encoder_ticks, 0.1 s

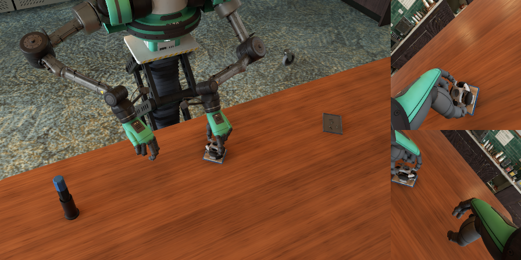R joints 47 75 -58 116 59 -47 24, 477 -267 883, 0 0 -100, 93 36 0, 40, tips 15 19 124, 24 74 125, 7 75 125, -10 40 66, -21 39 60. L joints 47 20 -67 97 11 -82 68, 496 -6 813, 0 0 -100, -100 -4 0, 45, tips 15 -6 124, 15 -86 125, 6 -45 63, -10 -43 56, -22 -42 51. Torso joints 278. Base. Camera 1290 -500 1810, -63 33 -70, 44 90 2
2587,2903,1383,3366,2716,1518,2326,40,15,19,124,24,74,125,7,75,125,-10,40,66,-21,39,60,2580,2270,1283,3148,2176,1117,2824,45,15,-6,124,15,-86,125,6,-45,63,-10,-43,56,-22,-42,51,278,0,0,2048

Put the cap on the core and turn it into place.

2587,2903,1383,3366,2716,1519,2326,40,15,19,124,24,75,125,7,75,125,-10,40,66,-21,39,60,2581,2265,1279,3139,2173,1116,2822,30,15,-18,124,16,-73,125,6,-45,63,-10,-43,56,-21,-42,51,278,0,0,2048
